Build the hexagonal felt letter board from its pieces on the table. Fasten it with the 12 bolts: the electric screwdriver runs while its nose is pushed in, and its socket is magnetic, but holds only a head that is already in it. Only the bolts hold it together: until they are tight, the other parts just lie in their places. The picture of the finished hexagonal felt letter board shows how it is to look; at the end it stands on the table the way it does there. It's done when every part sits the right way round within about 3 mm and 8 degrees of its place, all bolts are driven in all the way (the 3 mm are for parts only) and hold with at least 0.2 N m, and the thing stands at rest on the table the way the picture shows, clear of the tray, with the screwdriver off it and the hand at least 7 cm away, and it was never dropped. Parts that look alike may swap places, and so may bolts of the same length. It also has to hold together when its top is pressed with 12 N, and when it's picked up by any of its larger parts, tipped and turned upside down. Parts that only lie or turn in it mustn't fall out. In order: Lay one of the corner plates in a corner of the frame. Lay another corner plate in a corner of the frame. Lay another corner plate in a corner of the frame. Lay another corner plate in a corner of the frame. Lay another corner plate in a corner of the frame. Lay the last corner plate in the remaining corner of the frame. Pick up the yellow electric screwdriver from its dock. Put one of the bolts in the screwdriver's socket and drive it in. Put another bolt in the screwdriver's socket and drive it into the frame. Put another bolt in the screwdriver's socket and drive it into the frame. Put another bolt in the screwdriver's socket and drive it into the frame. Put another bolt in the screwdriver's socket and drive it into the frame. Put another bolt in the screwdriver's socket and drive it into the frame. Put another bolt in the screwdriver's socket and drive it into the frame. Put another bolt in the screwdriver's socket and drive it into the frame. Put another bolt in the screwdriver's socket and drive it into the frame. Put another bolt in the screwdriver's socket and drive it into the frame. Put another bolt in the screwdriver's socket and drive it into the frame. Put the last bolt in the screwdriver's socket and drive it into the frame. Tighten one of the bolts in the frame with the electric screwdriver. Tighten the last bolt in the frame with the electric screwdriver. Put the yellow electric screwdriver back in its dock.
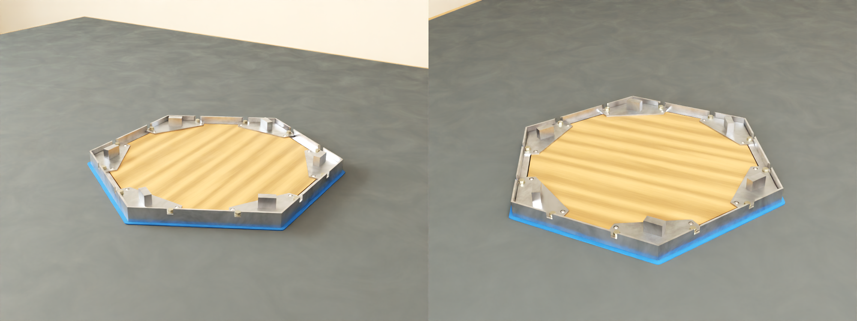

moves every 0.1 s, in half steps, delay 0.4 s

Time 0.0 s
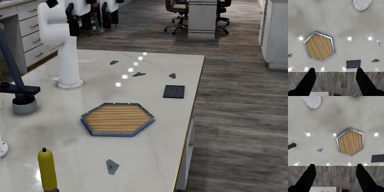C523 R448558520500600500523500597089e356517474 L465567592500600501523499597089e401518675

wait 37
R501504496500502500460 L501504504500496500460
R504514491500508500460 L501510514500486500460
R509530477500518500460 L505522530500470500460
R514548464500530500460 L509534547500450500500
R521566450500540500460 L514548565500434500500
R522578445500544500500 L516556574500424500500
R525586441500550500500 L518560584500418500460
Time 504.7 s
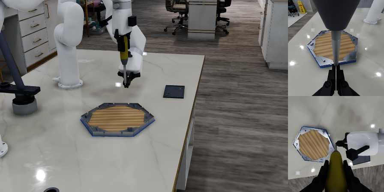C523 R477590593501600501529499596034e399528520 L478633597481552417403500523002e426518659

hold
R500500500500504500500
hold
hold
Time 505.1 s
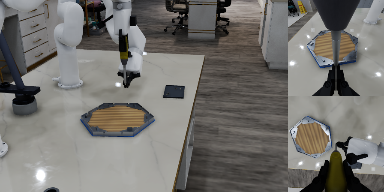C523 R477590593500600501517499599034e398528520 L478633597481552417403500523002e426518659

hold
hold
hold
hold
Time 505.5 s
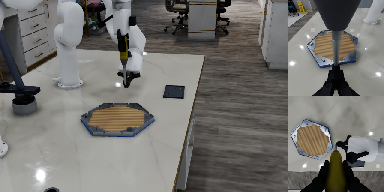C523 R477590593501600501523499597034e398528521 L478633597481552417403500523002e426518659

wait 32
L500498502500500500514
L500500500500500500506
hold
R502498500500500500500
hold
hold
hold
hold
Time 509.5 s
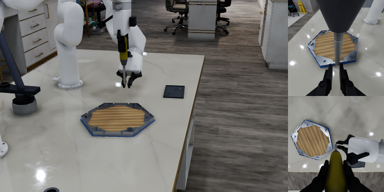C523 R477591593500600501523499597034e398528521 L478633597481552417403500523019e426518659

hold
hold
hold
hold
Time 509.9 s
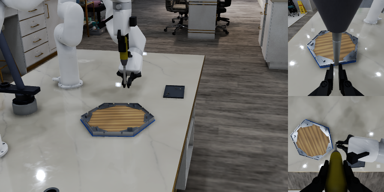C523 R477591593500600501523499597034e398528521 L478633597481552417403500523012e426518659

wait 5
R499496496 L503500505
R497494488 L506498515
R493494473 L512498532
R488496451 L517498553502500500500
R483502432 L530500571508500500500
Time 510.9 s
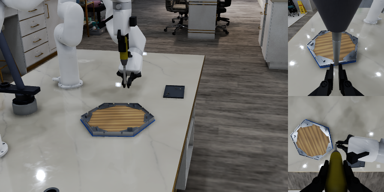C523 R477590593500600501523499597034e398528521 L478633597481552417403500523012e426518659

R482508416 L549502575521498503500
R477514407 L570504569538496503496
R478516402 L588502557552492504500
R476516403 L599500544563490503500
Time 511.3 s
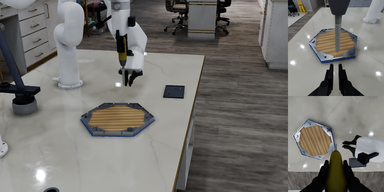C523 R475590585501600501523499597034e393523515 L481633606481553417403500522012e426519661

R476514403500502500500 L604498537568488502500
R477514405 L603496533567486498500
R478518402 L604490530567486496500
R481520398 L604490530568484494500
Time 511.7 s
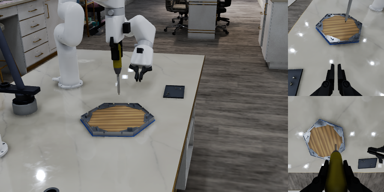C523 R471593565501600501523499597034e382517504 L497634619482574435402491517006e428519661

R481518404 L602492531568484492500
R481514406 L602500529566486490500
R483516414 L593514527559486490500
R487520431 L569532520545490491500
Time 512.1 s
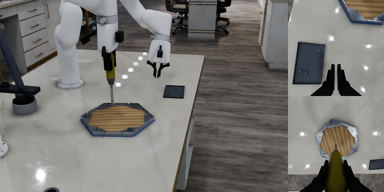C523 R466597547501600501524499597034e374515497 L516633626486595470401487503006e434522659

R491530455 L542544512529494493500e545540481
R494534475 L518544508515498494500
R498528490 L505536503
R501516496500502500500 L498522499
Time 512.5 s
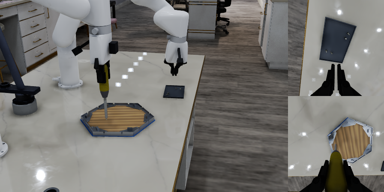C523 R463601527501600501524499597034e365514491 L536633632493599513401494488006e448530653

hold
L498504499
L500500498500500500500
L500500498
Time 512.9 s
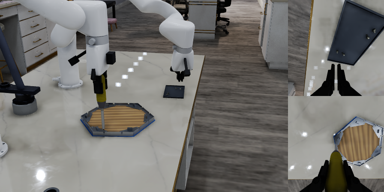C523 R461607520501600501524499597034e364514490 L542642634495596527401499484006e455536650

hold
hold
hold
hold
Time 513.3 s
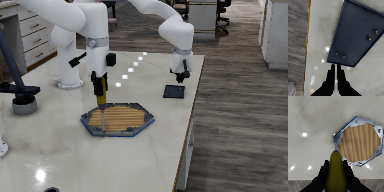C523 R461609520500600501524499597034e365514490 L542643634495596527401500484006e455536650

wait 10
R500500502 L501504498500502500500
R500502502 L501510496500504500500
R500502502 L500520492500506500500
R500502502 L502524489500506500500
R502502501 L500524492500506500500
R500502502 L501518498
L500514500
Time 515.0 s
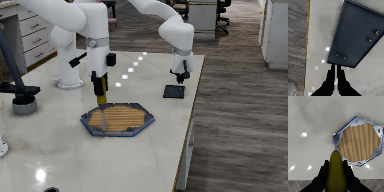C523 R461609521500600501524499597034e365514490 L542644634496596527401499486006e455537650

R500500500 L498512499
R500500500
L500502500
hold
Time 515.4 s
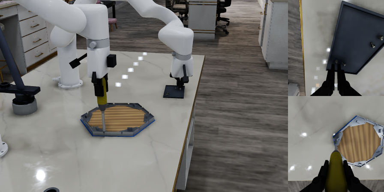C523 R462610521500600501524499597034e365514491 L542649632497596527401500490006e457539649

hold
hold
L500502500500500500495
R500500500
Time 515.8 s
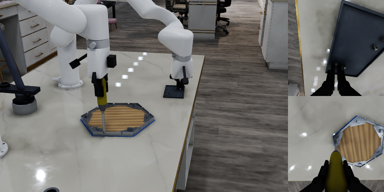C523 R461610521500600501524499597034e366514491 L542650632497596527401500490006e457539649

R500502500
R500504500
R500504500 L500496500
R500502500
L500502500
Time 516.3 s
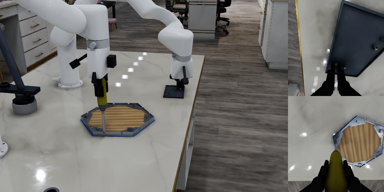C523 R462610521500600501524499597034e365514491 L542650632497596527401500490003e457539649

hold
hold
hold
hold
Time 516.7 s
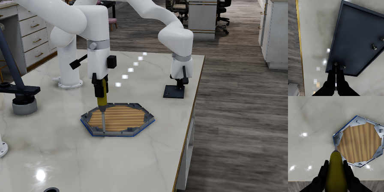C523 R462611521500600501524499597034e366514491 L542650632497596527401500490002e457539649

R500504500 L500494502
R500506500 L500484502
R500510500500500502500 L500460500498500500500
R500512500 L496436499496502501500
L474432494483504504500
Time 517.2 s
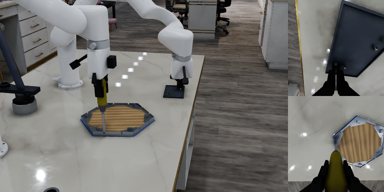C523 R462611521500600501524499597034e366514491 L542650632497596527401500490002e457539649

L442446483463508509500
R496510499 L414470476447512511500
L401488464437512511500
L395502464434512510500
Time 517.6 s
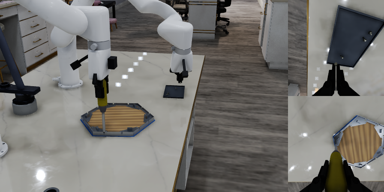C523 R462611521499600501524499597034e367514491 L541640632497597525400499491002e454536650

R498510499 L397500465432514508500
L395498468432514506500
L396496470431512504500
L402494468433510504500
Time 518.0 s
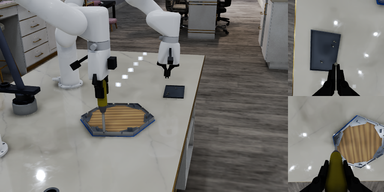C523 R462612521500600501524499597034e367514491 L523635626490599488400490501002e440525657

L408494469437510503500
L417496473445508501500
L433500479454506499500
L454502487467504500500
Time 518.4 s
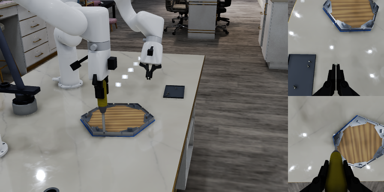C523 R462612521499600501524499597034e367514491 L499633619484579440402492517002e426519662

L469502493480502501500
L485500496490500500500
hold
hold
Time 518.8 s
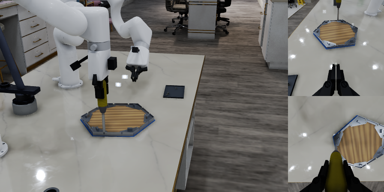C523 R462612521500600501524499597034e367514491 L485633615481557420403499522002e425519665

hold
R498510500
hold
hold
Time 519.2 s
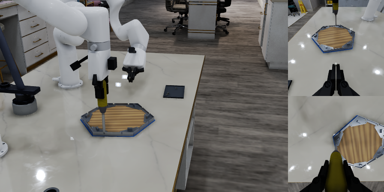C523 R462612521499600501524499597034e367514491 L482633615481552417403500523002e426520667

hold
hold
hold
R496502501
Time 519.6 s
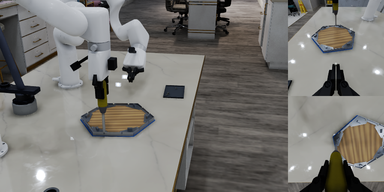C523 R462612521499600501524499597034e367514491 L482633615481552417403500523002e426520667

R498496500500500498500
R498494500
hold
R502496500
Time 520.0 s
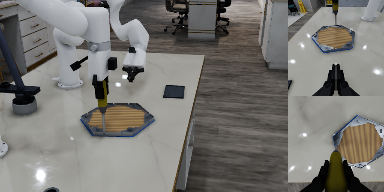C523 R462612521499600501524499597034e367514491 L482633615481552417403500523002e426520667

hold
R502498500
hold
hold
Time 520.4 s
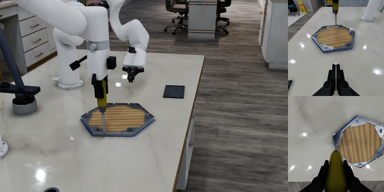C523 R461612521500600501524499597034e366514491 L482633615481552417403500523002e426520667

hold
hold
hold
hold
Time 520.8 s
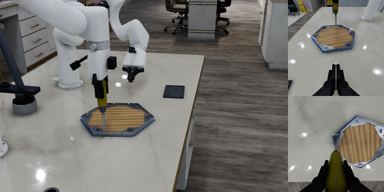C523 R462612521500600501524499597034e366514491 L482633615481552417403500523002e426520667

R500498500500520498500
R502498500500562498500
R502498500500596500500
R502498500500608500500
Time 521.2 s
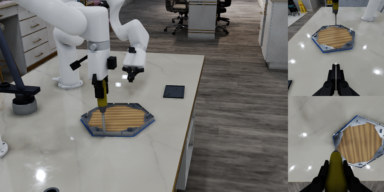C523 R462612521500600501524499597034e366514491 L482633615481552417403500523002e426520667

R500498500500608498500
R500498500500610498500
R500498500500610498500
R500498500500608498500
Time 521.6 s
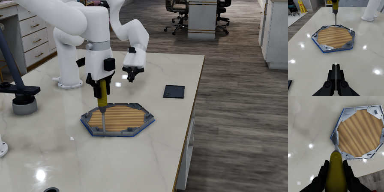C523 R462612521500600501567500574034e366514492 L482633615481552417403500523002e426520667

R500498500500606498500
R500498500500606498500
R498498500500608498500
R500496500500610498500
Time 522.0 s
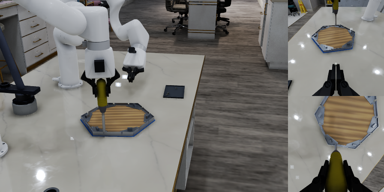C523 R462612521500600500600500501034e366514492 L482633615481552417403500523002e426520667

R500496500500608498500
R500496500500608498500
R500496500500610498500
R502496500500610500500
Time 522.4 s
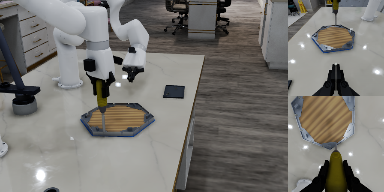C523 R462612520500600499563499423034e365514493 L482633615481552417403500523002e426520667

R500496500500608500500
R500496500500606498500
R500496500498608499500
R502496500500610500500
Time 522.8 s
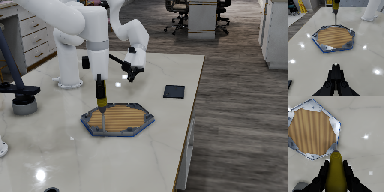C523 R462612520500600499498499400034e365514494 L482633615481552417403500523002e426520667

R501496498500610500500
R502498500498610500500
R502498501498608500500
R501498498500610500500e503500495
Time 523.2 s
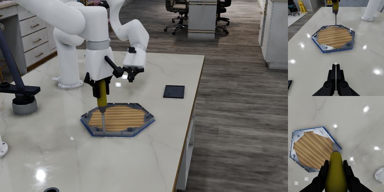C523 R461612520499600500421499439034e365514495 L482633615481552417403500523002e426520667

R500498500500610498500
R500498500498606499500
R502500500500588500500
R502502500500548500500
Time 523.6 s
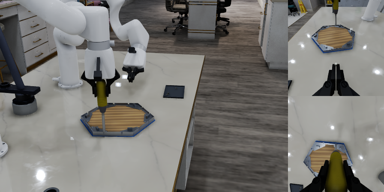C523 R461612520499600501401498517034e365514495 L482633615481552417403500523002e426520667

R500508500
R498518500
hold
R500500498
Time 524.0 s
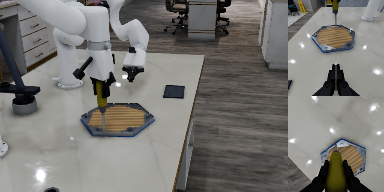C523 R461612520499600501427498568034e365514496 L482633615481552417403500523002e426520667

R498494499
hold
hold
hold
